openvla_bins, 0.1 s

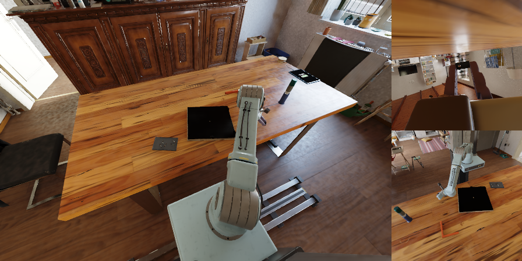R 450 -47 941, 71 68 19, 49 -67 56, 23. Base. Camera 736, 0 -64 -77

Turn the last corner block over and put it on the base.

128 128 128 128 128 128 0 128 128 128
